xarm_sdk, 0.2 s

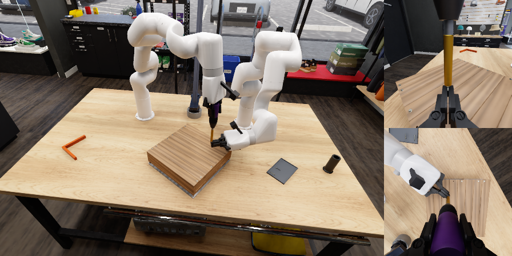R 447 117 350, 9 14 -99, 82 -57 0, 36. L 442 142 160, 25 -96 -11, -97 -25 -1, 2. Camera 1147 87 807, -78 -7 -63, -11 99 3
right.set_servo_cartesian([446.9, 117.5, 349.8, -179.8, -9.5, 55.5])
right.set_gripper_position(343)
left.set_servo_cartesian([442.1, 141.7, 160.4, -175.3, -83.6, -80.1])
left.set_gripper_position(18)

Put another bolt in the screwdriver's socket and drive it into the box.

right.set_servo_cartesian([448.8, 116.9, 350.2, -179.7, -9.7, 45.7])
right.set_gripper_position(0)
left.set_servo_cartesian([441.9, 141.7, 160.9, -175.2, -83.8, -80.1])
left.set_gripper_position(0)
